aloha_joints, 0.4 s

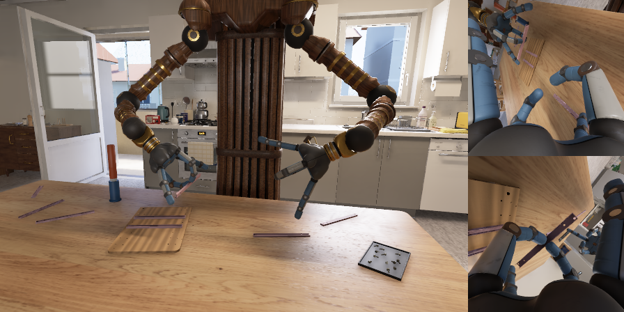R joints 77 49 -115 104 88 -59 -55, 505 -106 121, -5 73 -68, 22 68 70, 6, tips 0 -12 163, 132 0 168, 0 13 162, -132 0 168. L joints 87 54 -115 100 111 -61 -14, 500 193 162, -3 -86 -51, -97 15 -21, 26, tips 0 24 161, 140 0 163, 0 -22 160, -140 0 163. Torso joints 491. Base. Camera 1362 241 408, -96 -21 -20, -22 98 1
[1.510, 0.936, -2.012, 1.747, 1.934, -1.073, -0.238, 0.14, 0.000, 0.024, 0.161, 0.140, 0.000, 0.163, 0.000, -0.022, 0.160, -0.140, 0.000, 0.163, 1.342, 0.857, -1.999, 1.822, 1.534, -1.022, -0.952, 0.03, 0.000, -0.012, 0.163, 0.132, 0.000, 0.168, 0.000, 0.013, 0.162, -0.132, 0.000, 0.168, 0.491, 0.000, 0.000, 0.000]

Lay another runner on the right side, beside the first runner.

[1.539, 0.988, -2.025, 1.787, 1.829, -1.079, -0.440, 0.14, 0.000, 0.024, 0.163, 0.147, 0.000, 0.157, 0.000, -0.023, 0.162, -0.146, 0.000, 0.158, 1.284, 0.917, -2.012, 1.861, 1.384, -1.048, -0.554, 0.02, 0.000, -0.011, 0.162, 0.136, 0.000, 0.166, -0.001, 0.012, 0.162, -0.136, 0.000, 0.166, 0.491, 0.000, 0.000, 0.000]
